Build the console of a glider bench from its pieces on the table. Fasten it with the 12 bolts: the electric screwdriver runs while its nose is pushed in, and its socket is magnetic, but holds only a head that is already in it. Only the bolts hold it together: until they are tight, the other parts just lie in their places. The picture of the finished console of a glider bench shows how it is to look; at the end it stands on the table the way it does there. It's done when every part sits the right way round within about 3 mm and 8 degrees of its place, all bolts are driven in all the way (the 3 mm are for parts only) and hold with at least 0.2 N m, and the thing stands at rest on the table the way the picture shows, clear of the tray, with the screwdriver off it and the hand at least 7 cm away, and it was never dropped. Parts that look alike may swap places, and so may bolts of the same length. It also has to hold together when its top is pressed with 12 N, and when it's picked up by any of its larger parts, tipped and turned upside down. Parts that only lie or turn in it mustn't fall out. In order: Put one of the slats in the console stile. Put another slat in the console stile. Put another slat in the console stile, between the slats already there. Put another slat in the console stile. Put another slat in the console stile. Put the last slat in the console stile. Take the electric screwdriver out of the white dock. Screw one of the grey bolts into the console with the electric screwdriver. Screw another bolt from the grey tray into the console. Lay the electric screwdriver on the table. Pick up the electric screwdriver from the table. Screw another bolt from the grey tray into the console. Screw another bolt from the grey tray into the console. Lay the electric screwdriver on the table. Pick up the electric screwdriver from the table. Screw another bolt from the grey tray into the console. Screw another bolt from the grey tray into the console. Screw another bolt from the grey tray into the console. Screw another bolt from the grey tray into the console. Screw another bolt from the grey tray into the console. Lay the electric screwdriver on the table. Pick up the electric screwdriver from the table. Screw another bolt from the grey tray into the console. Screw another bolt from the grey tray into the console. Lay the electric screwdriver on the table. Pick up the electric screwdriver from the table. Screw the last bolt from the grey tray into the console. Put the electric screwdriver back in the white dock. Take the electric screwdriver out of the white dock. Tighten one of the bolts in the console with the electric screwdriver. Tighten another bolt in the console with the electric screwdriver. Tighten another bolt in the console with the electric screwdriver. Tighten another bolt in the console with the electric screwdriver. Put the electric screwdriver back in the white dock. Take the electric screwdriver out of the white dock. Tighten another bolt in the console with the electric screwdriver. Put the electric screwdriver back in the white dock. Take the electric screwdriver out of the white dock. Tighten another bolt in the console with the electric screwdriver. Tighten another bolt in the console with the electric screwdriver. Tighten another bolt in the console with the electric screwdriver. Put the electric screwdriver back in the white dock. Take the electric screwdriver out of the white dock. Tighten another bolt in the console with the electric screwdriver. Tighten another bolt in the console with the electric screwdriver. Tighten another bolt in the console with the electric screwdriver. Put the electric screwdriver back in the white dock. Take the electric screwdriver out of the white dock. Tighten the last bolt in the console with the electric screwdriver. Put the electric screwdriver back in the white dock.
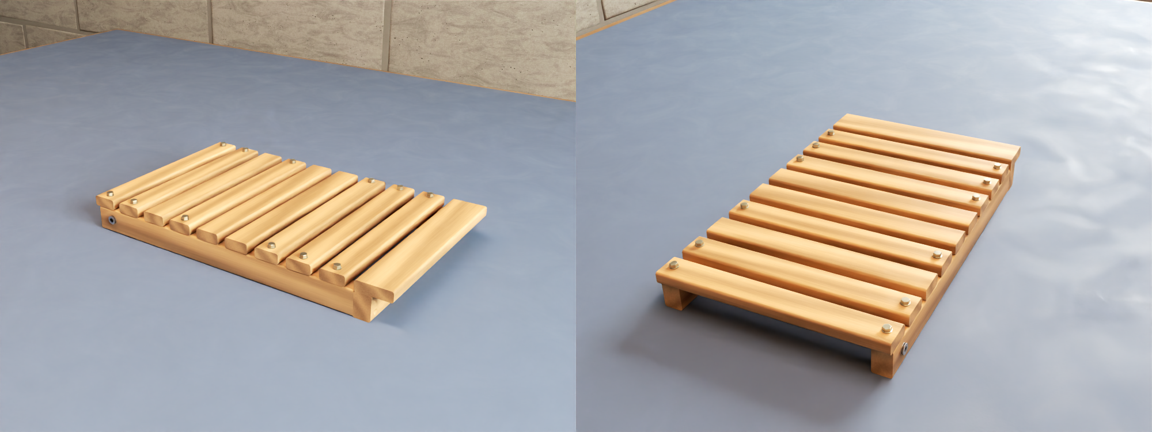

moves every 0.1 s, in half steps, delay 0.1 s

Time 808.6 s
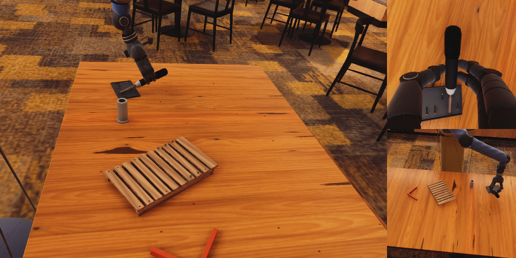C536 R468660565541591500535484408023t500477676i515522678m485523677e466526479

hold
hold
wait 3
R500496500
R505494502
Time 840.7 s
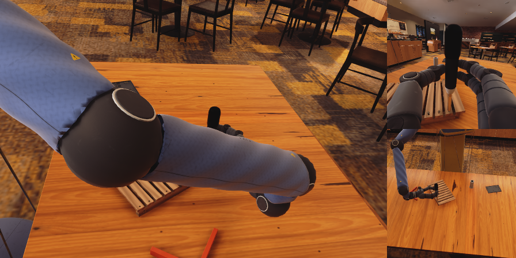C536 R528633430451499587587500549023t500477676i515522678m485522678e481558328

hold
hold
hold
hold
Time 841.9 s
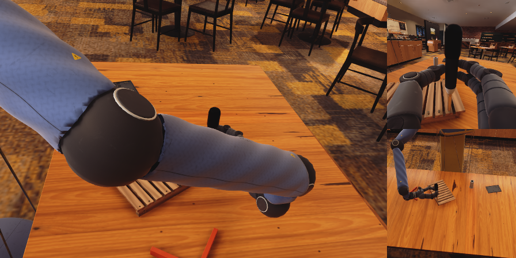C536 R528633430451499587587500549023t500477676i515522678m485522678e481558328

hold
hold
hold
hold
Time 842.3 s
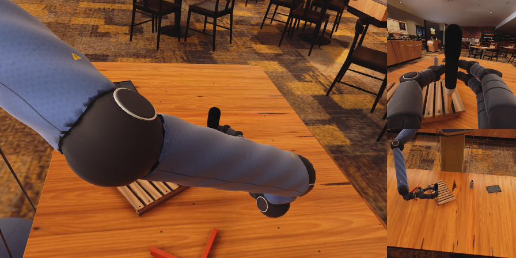C536 R528633430451499587587500549023t500477676i515522678m485522678e481558328

hold
R492498506497500499500
R488496512491500495500
R485494515486500493500e481506476
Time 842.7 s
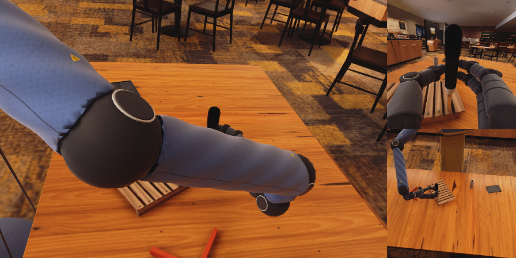C536 R528633431451501587587500549023t500477676i515522678m485522678e481558328

R484494518483500492500
R483496520483502490500
R483498522483502490500
R484498520483500490500
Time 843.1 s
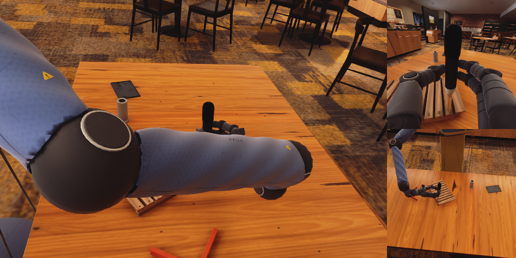C536 R525633435452515586587500549023t500477676i515522678m485522678e475561320

R485498521483500490500
R485500521483502490500e496490486
R484500520483502490500
R486500519483500490500
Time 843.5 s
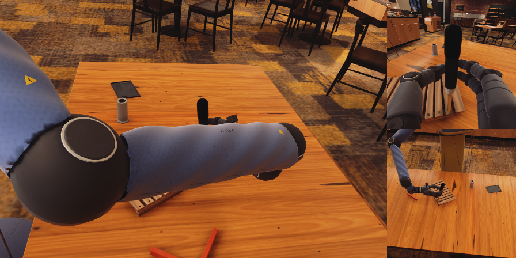C536 R523633439453529583587500549023t500477676i515522678m485522678e473560315

R484500520483500490500
R487496521483500492500
R488488518483500492500
R488484514489500494500
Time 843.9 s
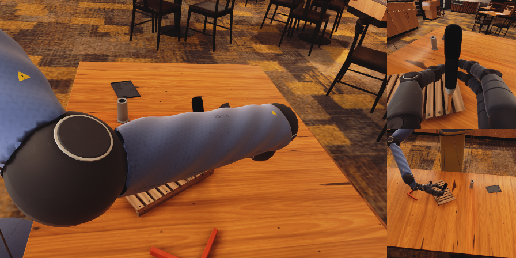C536 R521634443455543579587500549023t500477676i515522678m485522678e472558314

R492486506494500496500
hold
hold
hold
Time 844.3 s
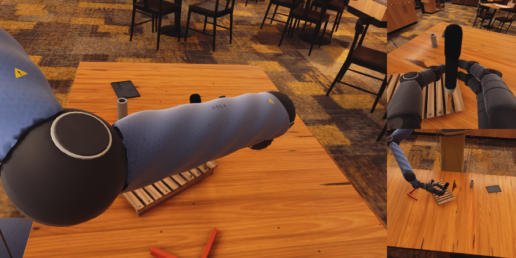C536 R520633444457547577587500549023t500477676i515522678m485522678e472556313

hold
hold
hold
hold
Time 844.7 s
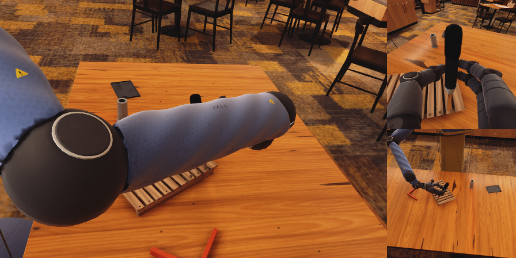C536 R520633444456547577587500549023t500477676i515522678m485522678e472556313

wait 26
R498494501
R497480503501500497500
R496462506503500497500
R491458519507492482500
R483468542511480460500
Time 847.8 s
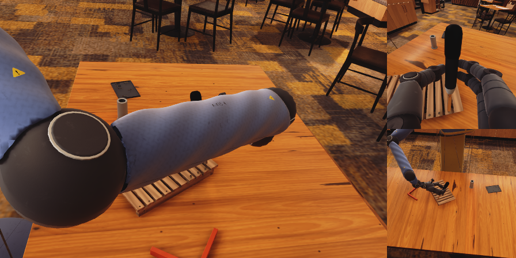C536 R520629445457547577587499549023t500477676i515522678m485522678e472555311

R476482560515474448500
R471492565516472445500
R474502561514470446500
R478508560514470446500
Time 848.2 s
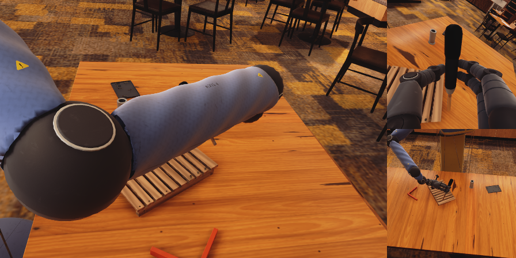C536 R515626458462555574567460563023t500477676i515522678m485522678e475554315

R482514560515468448500
R481518558512466447500e521502534
R481520558512466447500
R479522557512466447500
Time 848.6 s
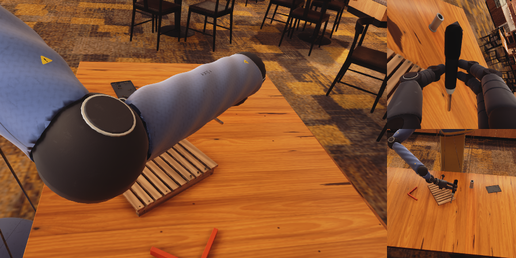C536 R512631471467562571527434570023t500477676i515522678m485522678e479555322

R477522558511466450500
R480522556509466450500
R482520555507464451500m500483494
R486516554506464452500
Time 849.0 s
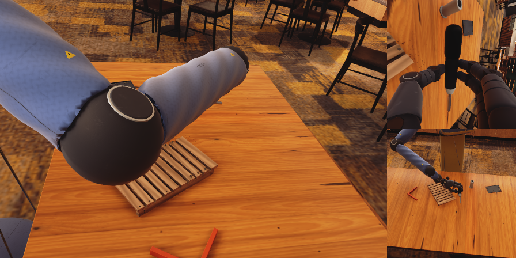C536 R508636482472567569487426566023t500477676i515522678m485522678e481557328

R487508556506464454500e522494547
R485502552505464455500
R482492549504464457500
R481488547502466460500
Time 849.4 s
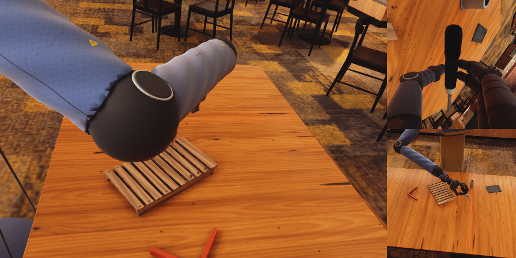C536 R505640496478573565440438551023t500477676i515522678m485522678e487555341

R482482549502466460500
R487480551502464460500
R486480554500462459500
R489484555500460459500
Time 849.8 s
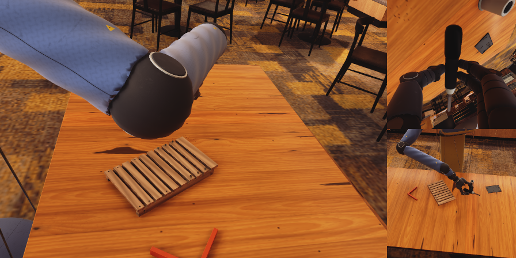C536 R503637507484578561413460529023t500477676i515522678m485522678e492552351

R487490556500456459500
R486494554499456457500e521478565
R485496556498456455500
R485494561496454456500
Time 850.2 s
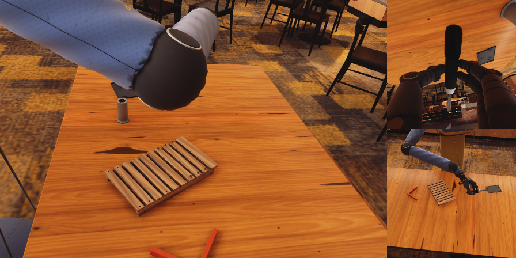C536 R501636519491582557400491497023t500477676i515522678m485522678e496548366

R484496564495452457500
R484500565494448455500
R485506567492446456500e514468594
R485510567489444455500
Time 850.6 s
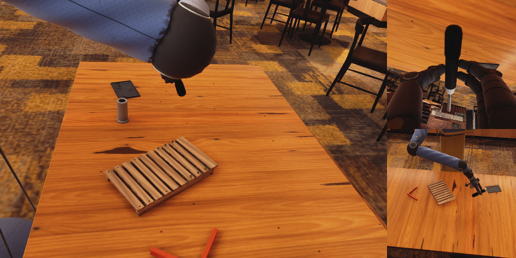C536 R498637533498586551412523459023t500477676i515522678m485522678e500542385

R484514570489444455500
R479514572488442455500
R477510573486442456500
R479502574486442458500
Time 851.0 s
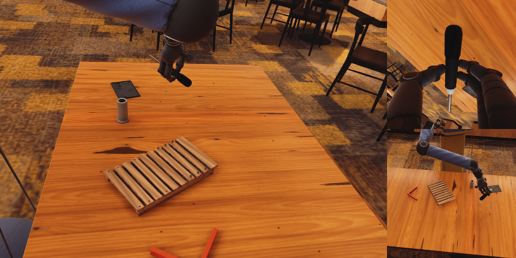C536 R495642549507589545450542424023t500477676i515522678m485522678e500535409

R479498574483440460500
R477498573480438458500e475448626
R471504575481438460500
R467516575479440461500
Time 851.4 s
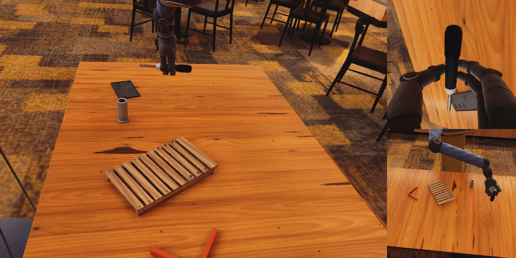C536 R491643565516591538503538408023t500477676i515522678m485522678e494525435

R467534566479446466500
R471550556481454471500
R480550535488470481500
R483538512494486492500
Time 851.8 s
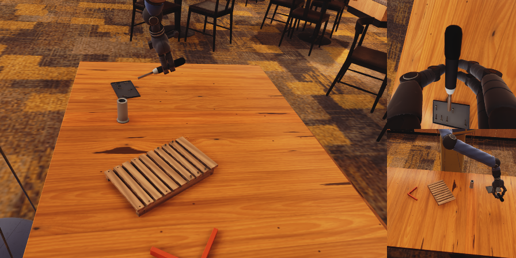C536 R485653579524592532546519413023t500477676i515522678m485522678e484523457

R488520498
R492504497
hold
hold
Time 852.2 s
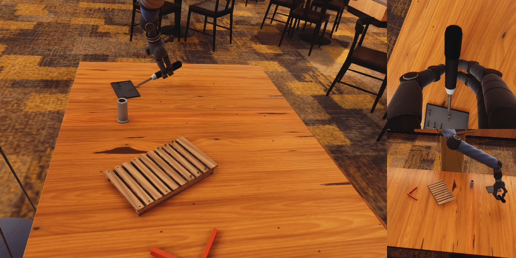C536 R484657579524592532549516414023t500477676i515522678m485522678e483525458

hold
hold
hold
hold
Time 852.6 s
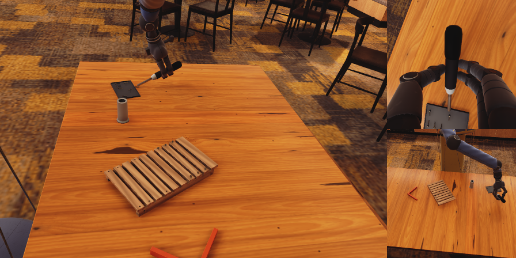C536 R484657579524592532549517414023t500477676i515522678m485522678e483525458

hold
hold
Ri500482494
hold
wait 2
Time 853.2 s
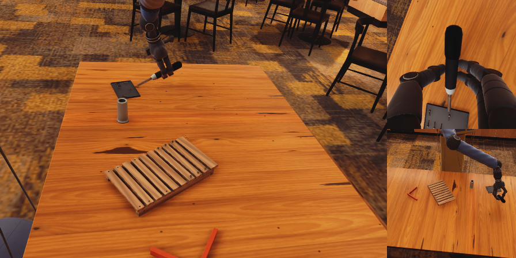C536 R484657579524592532549517414023t500477676i515522678m485522678e483525458

Ri500482493
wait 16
R492498497
R483502492
R478504490499500498500
R480506489
R483504492
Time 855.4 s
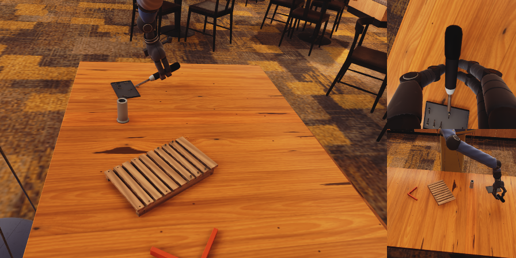C536 R481658577525592532549516414023t500477676i515522678m485522678e483526457

hold
hold
hold
hold
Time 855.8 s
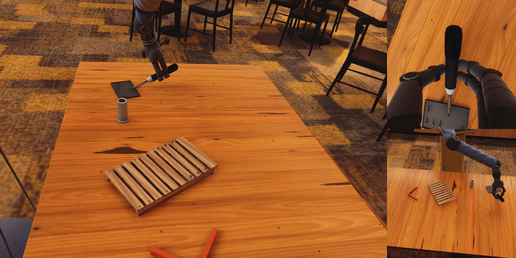C536 R480659576525592531549516414023t500477676i515522678m485522678e483526457

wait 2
R492496497
R486496493
R481496491
R479496492
R476496490
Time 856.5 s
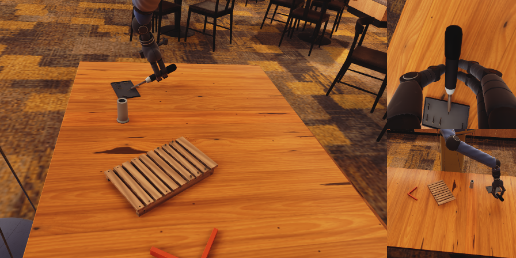C536 R477659575525592531549516414023t500477676i515522678m485522678e483526456

R476496490
R479496492
R478498490
R478496490
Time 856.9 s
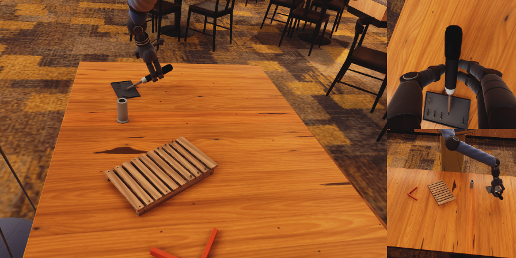C536 R472659573525592532549516414023t500477676i515522678m485522678e484527456

R478496490
R478496490
R479496492
R493492499
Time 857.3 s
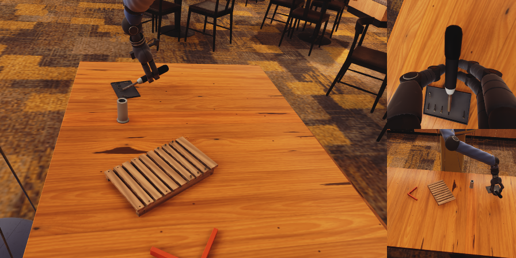C536 R468659571525592531549516414023t500477676i515522678m485522678e484527455

R510490509
R523486512
R523486514
R517488508
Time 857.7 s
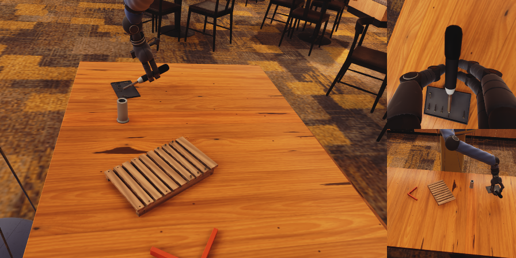C536 R471658572525592531549516414023t500477676i515522678m485522678e484526456

R503492503
hold
hold
hold
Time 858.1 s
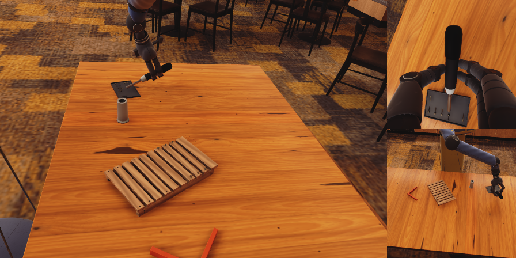C536 R473657573525592531549516414023t500477676i515522678m485522678e484525455

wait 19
R496498500
R487502495502498499500
R482504493
R481504491501500497500
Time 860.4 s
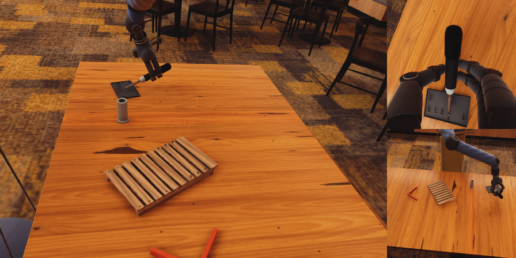C536 R471658572525591532550517415023t500477676i515522678m485522678e484526455

R484502494
hold
hold
hold
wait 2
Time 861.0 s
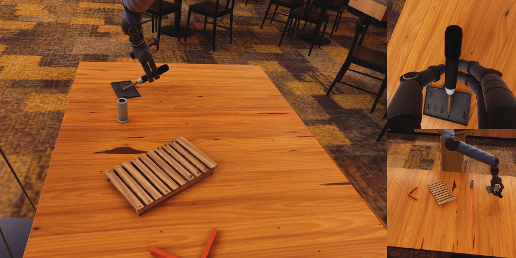C536 R469659571526591532550516415023t500477676i515522678m485522678e484527455

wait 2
R496496500
R490496496
R484496494
R484496494
R488498497
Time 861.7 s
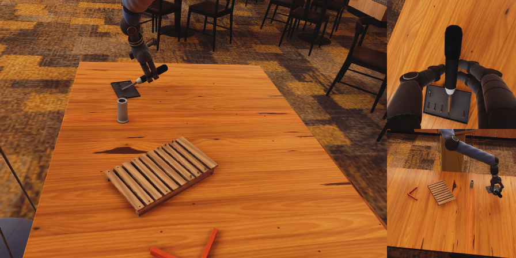C536 R468659570526591532550516415023t500477676i515522678m485522678e484527455

R493502499
R495502498
R495498498
R496496500
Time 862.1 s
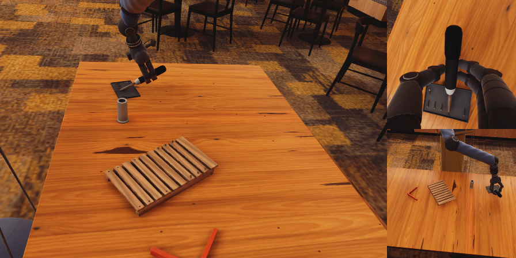C536 R466660570526591532550516415023t500477676i515522678m485522678e484528455

hold
hold
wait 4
R496496500
R495496498
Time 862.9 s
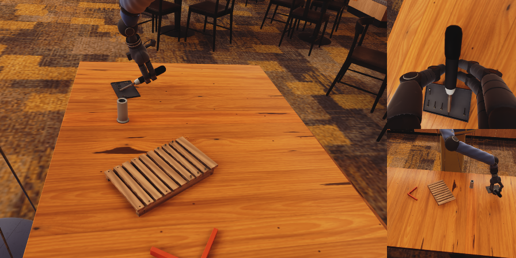C536 R466660570526591532550516415023t500477676i515522678m485522678e484528455

hold
hold
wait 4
R496498502
R502496504
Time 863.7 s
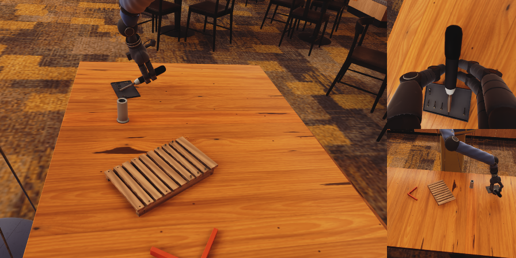C536 R466660570526591532550516415023t500477676i515522678m485522678e484528455

R509494505
R521490508505498502500e509494485
R526488511511494506500
R521488508514494507500
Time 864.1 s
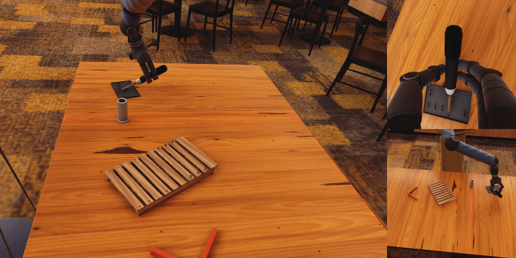C536 R470659571524591535550519416023t500477676i515522678m485522678e486526452

R510490504513494505500
R503492503
hold
hold
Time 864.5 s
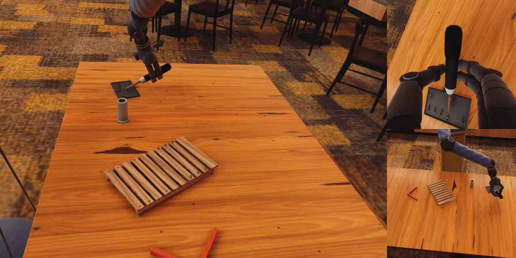C536 R472658572520589542552526419023t500477676i515522678m485522678e488527447

R497496499
hold
hold
hold
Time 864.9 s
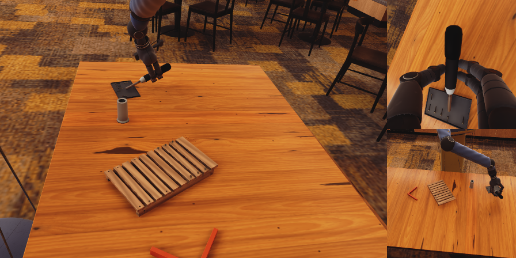C536 R472658572520589542552526419023t500477676i515522678m485522678e489527447

hold
hold
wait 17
R490494498501500502500
R482492493
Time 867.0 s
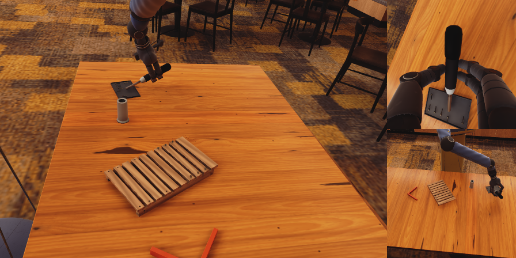C536 R472658572520589542552527419023t500477676i515522678m485522678e489527446

R476498490
R477504492498500501500
R485504495
hold
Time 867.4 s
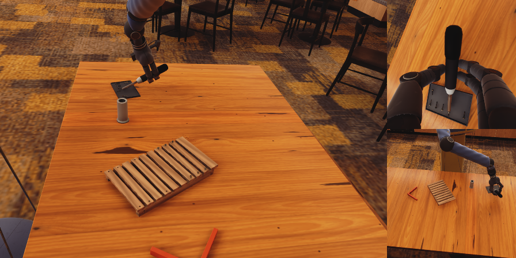C536 R468659570519589542552527419023t500477676i515522678m485522678e489528446

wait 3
R497496499
hold
R493498499
R490498498
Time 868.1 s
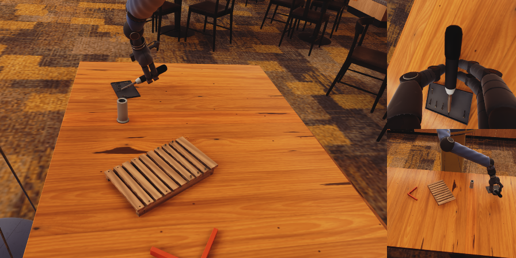C536 R467659570519589542552527419023t500477676i515522678m485522678e489528446

R492500497
R495502498
R495500498
hold
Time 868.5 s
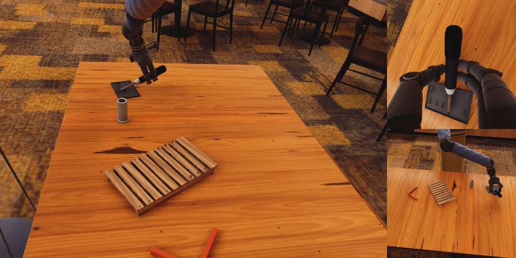C536 R467660570519589542552527419023t500477676i515522678m485522678e489528446

R496496500
R496496500
hold
hold
